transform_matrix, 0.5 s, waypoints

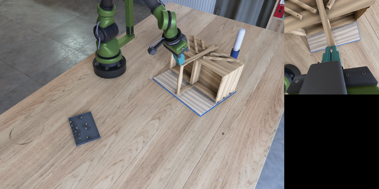R 378 16 960, 14 39 -91, 93 -37 -2, 6. Camera 708 -728 1533, -41 59 -69, 82 57 1
matrix: 0.346 0.928 0.139 0.378 0.843 -0.373 0.388 0.016 0.412 -0.017 -0.911 0.960; gripper: 0.006

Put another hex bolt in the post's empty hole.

matrix: 0.326 0.937 0.126 0.378 0.862 -0.349 0.369 0.017 0.390 -0.012 -0.921 0.960; gripper: 0.000
